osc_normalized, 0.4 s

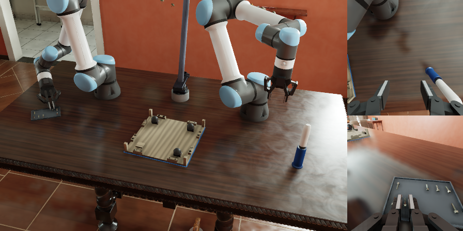R 297 -641 31, 68 53 -50, 61 -79 0, 11. L 329 504 276, 0 0 -100, 9 100 0, 56. Camera 1724 401 1075, -80 -20 -56, -25 97 1

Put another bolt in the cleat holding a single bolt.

[0.003, 0.000, -0.025, 0.000, 0.000, 0.000, 0.99, 0.000, 0.001, 0.000, 0.000, 0.000, 0.000, -0.30]
